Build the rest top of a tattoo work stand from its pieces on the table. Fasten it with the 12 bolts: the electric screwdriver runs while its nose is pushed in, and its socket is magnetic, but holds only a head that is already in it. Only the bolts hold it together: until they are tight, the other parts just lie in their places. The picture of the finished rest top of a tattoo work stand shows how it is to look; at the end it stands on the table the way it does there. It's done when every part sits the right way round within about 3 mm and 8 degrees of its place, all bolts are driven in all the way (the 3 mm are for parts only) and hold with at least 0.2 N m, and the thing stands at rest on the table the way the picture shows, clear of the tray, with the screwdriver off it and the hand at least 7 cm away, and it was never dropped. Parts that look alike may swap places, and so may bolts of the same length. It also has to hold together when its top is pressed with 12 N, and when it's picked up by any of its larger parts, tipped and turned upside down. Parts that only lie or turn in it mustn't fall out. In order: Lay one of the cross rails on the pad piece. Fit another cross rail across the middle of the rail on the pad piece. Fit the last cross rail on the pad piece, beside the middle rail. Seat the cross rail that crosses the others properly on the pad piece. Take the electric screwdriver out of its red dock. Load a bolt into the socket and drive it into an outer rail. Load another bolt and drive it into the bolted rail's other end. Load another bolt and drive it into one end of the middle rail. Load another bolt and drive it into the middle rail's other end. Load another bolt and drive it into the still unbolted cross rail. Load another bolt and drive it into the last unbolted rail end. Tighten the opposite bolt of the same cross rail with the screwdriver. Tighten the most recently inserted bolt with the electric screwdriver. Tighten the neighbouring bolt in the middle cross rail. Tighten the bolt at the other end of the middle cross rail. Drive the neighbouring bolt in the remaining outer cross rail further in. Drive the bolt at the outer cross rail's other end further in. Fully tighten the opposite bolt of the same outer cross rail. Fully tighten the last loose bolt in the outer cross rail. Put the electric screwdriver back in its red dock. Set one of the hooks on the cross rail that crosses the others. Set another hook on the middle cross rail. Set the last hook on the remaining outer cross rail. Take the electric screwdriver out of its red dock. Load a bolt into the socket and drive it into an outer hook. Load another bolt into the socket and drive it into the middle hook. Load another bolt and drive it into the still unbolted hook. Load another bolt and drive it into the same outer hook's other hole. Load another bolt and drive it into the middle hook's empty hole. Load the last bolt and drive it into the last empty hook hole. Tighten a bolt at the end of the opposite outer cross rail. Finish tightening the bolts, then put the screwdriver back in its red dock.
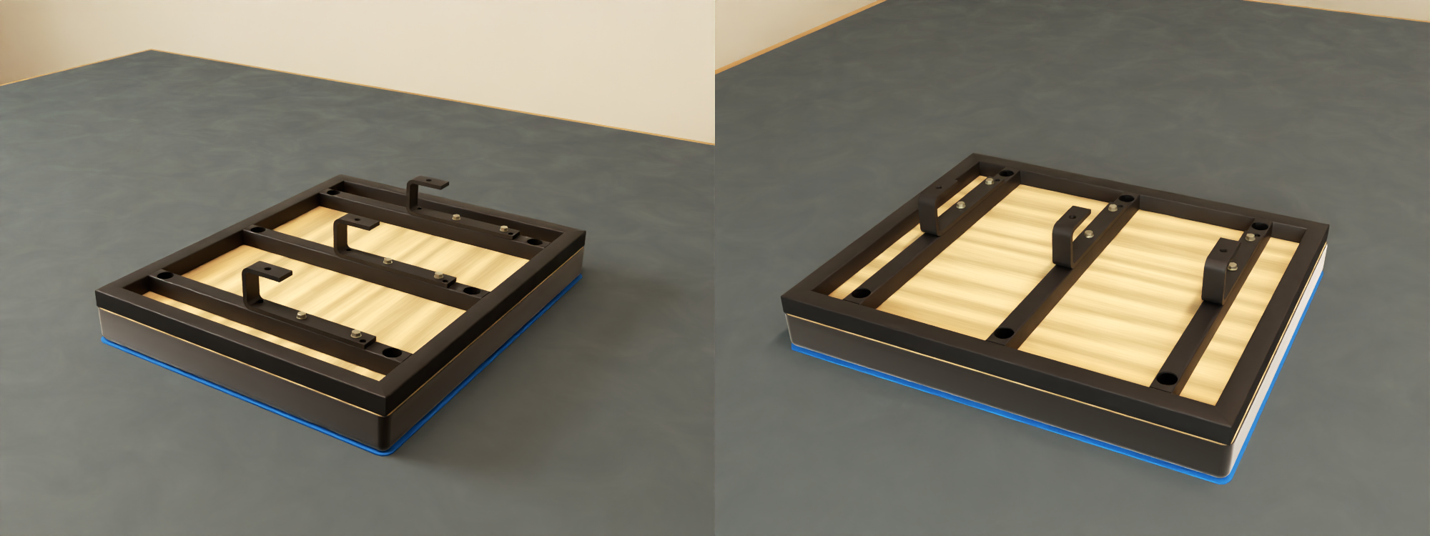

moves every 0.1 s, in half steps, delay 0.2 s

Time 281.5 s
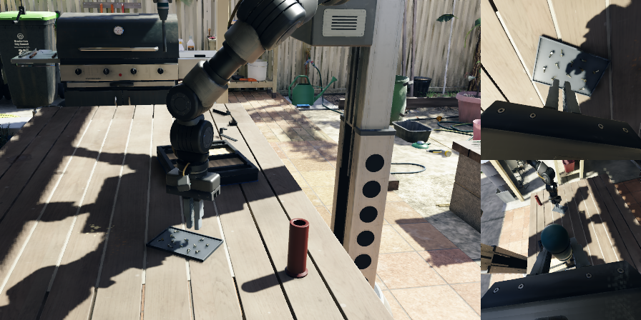C520 R439505630515564425402501481036e476456730 L478624484500600500407500536013e517507474

L537502483500508500500
L521506491500504500500
L508508495
L500506500
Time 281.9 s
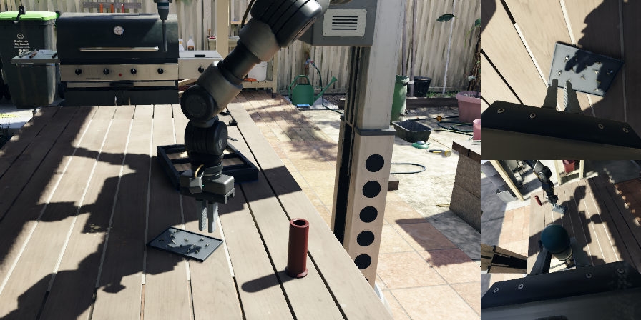C520 R440505630515564425402500481036e476456730 L485624481500600500409500541013e522506471

hold
hold
hold
hold
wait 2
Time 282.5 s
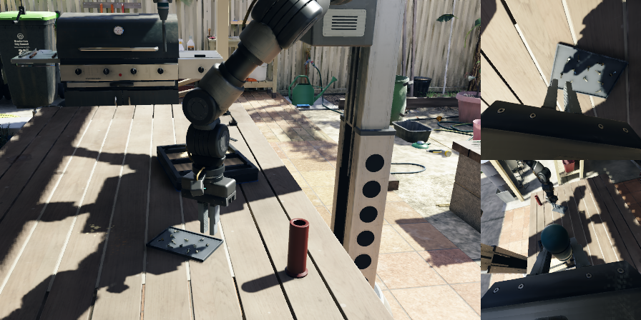C520 R439505630515564425402501481036e476456730 L485625480500600500409500542013e522507471

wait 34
L502502500
L502510502
L502518502500496500500
L502528502500494500500
L502530500500494500500
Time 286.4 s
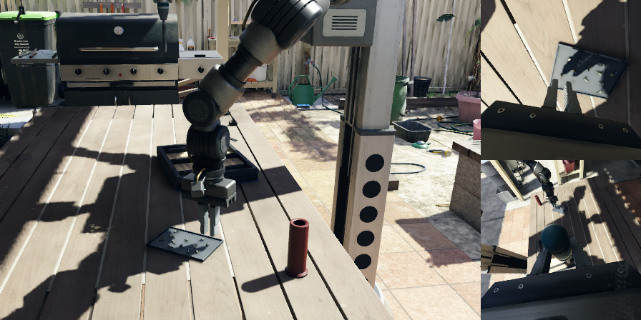C520 R440505630515564425402500481036e476456730 L485627481500600500409500541013e522508472

L500528500500496500500
L500520500
L502512500
L502506500
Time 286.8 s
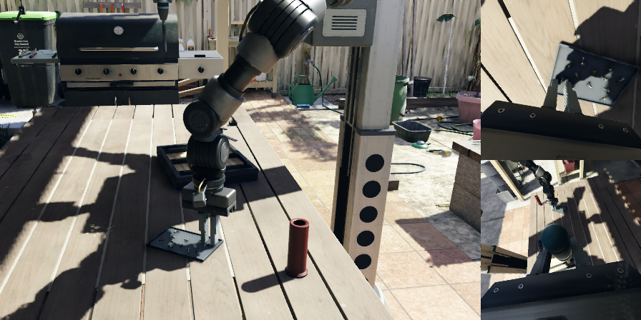C520 R439505630515564425402501481036e476456730 L485633481500600500408500538013e520512474

L502504500500500500497
hold
L502504500500500500497
hold
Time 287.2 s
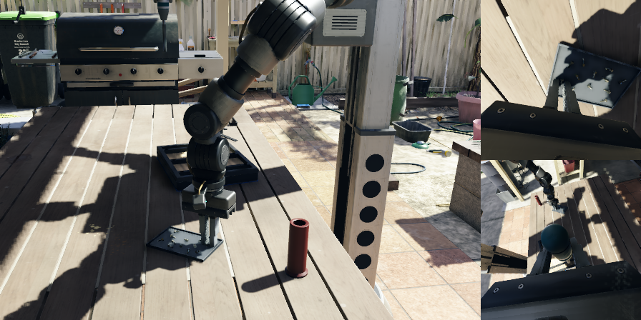C520 R440505630515564425402500481036e476456730 L485633481500600500408500538010e520512474

L504504498500500500497
hold
L502504500
hold
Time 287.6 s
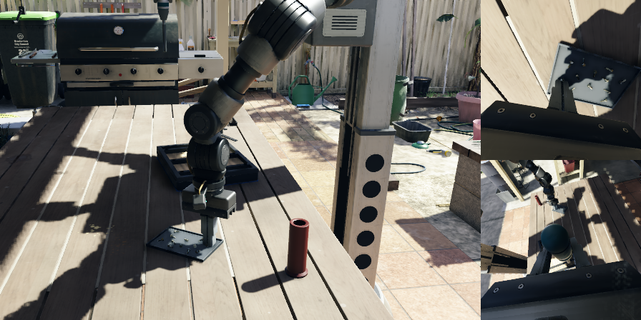C520 R440505630515564425402500481036e476456730 L485633481500600500408500538002e520512474

hold
L502504500500500500508
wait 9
L502502500
L502496500
L502488500
L498472502500502502500
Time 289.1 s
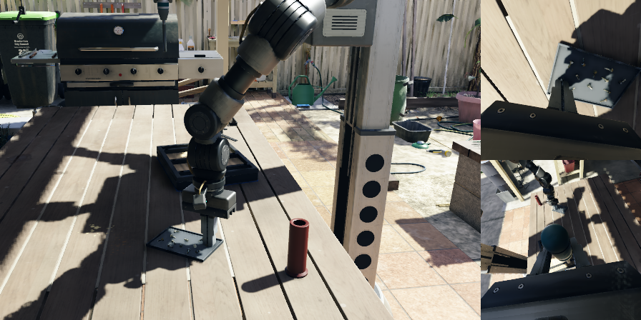C520 R440505630515564425402500481036e476456730 L485633481500600500408500538002e520512474

R502498500 L495460508502504504500
R501504490500502500500 L486454527505514510500
R502514476500506500500 L475458546507526520500
R503530452500510500500 L459466571510542533500
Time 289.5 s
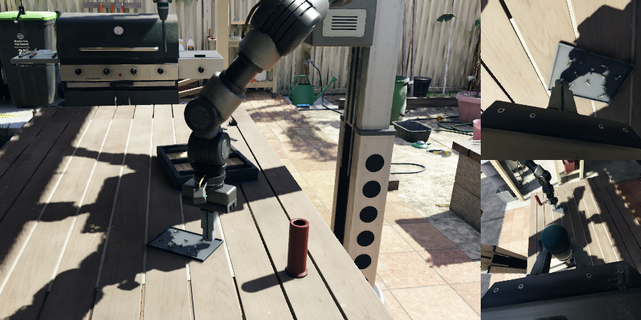C520 R439505630515564425402501481036e476457730 L485627482498600501408498540002e523508471

R501544432500514500500 L450474590513554543500
R502556412502518500500 L443478604511560549500e520504493
R501562402502520500500 L441478608508562556500
R503564398500522502500 L437478611504560560500
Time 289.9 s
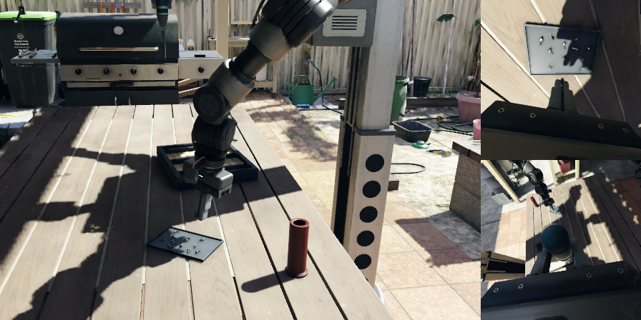C520 R440512620509565424401501488036e470461723 L476621496477597511427476564002e528506468

R503566400500522502500 L439478610498558562500
R503566402500522500500 L438476613495554567500e487546519
R501564402498522500500e468538410 L439476610491550567500
R501566400498522500500 L441476610487548569500
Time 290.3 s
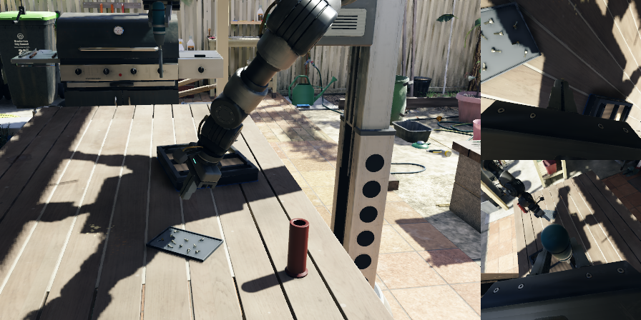C520 R440524602500566425400500501036e464466712 L466617515453584525466456583002e528510469

R503568400498522502500 L441474610481544571500
R503568400498522502500 L443474608479538574500
R503564402498522500500 L445472606477532574500
R504560410498520500500 L451474600477526572500
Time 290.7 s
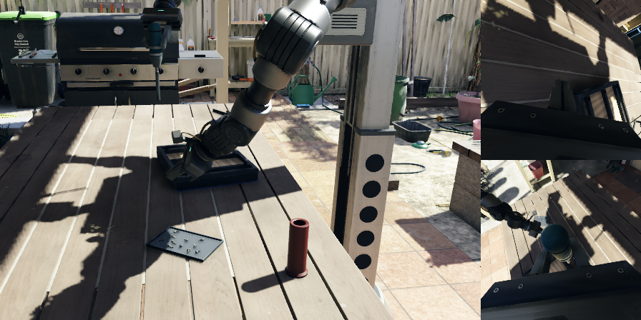C520 R440537582489565425401500515036e459474694 L454613537430560538515460591002e523521476

R503554420498518500500 L458478587478520564500
R502540442498514502500 L468484566483512547500e476558560
R501526460498510502500e505518452 L481488545488508531500
L492494523495504514500e492518523
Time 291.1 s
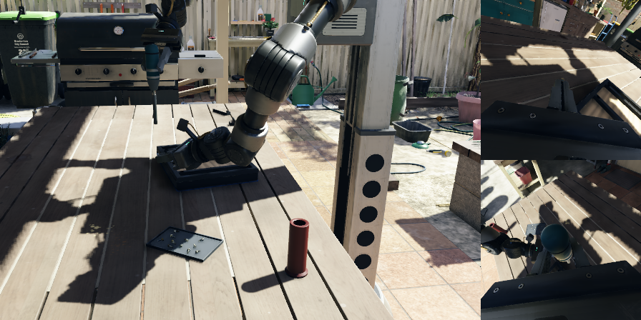C520 R440551563478565427404500529036e458487672 L443607557416528547546492588002e517540492

R502500494 L499498508498502506500
hold
hold
L500498500
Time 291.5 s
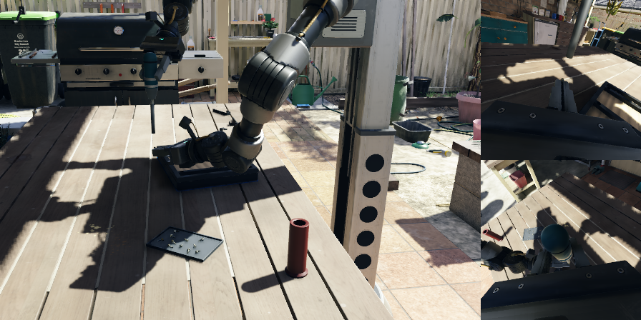C520 R440553559475564427405499532036e458487669 L441606561415521548549500587002e516542495

hold
R500500500
R506506500
R512516499
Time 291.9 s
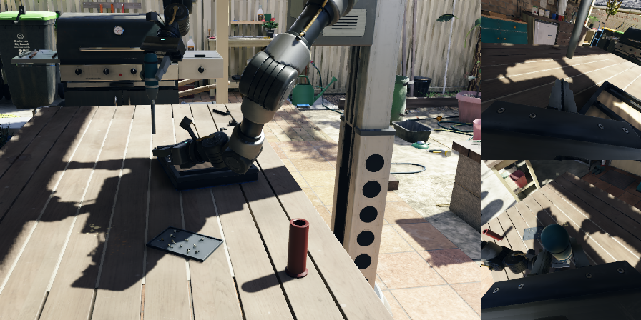C520 R440553559475564427405500532036e458487669 L441606561415521548549500587002e516542495

R516528497
R516534497
R514528497
R508516499
